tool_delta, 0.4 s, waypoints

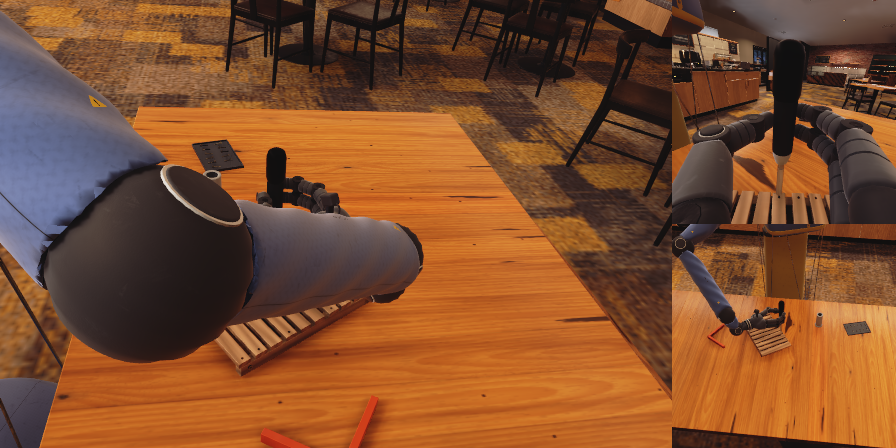R -54 527 798, -67 0 74, 74 0 67, 22, tips 0 -23 175, 15 22 177, -15 22 177. Base. Camera 708, 6 58 81, 100 -10 0

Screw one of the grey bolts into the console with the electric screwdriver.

R500504498500500500485t500521491i500486496m500485495 B500500500
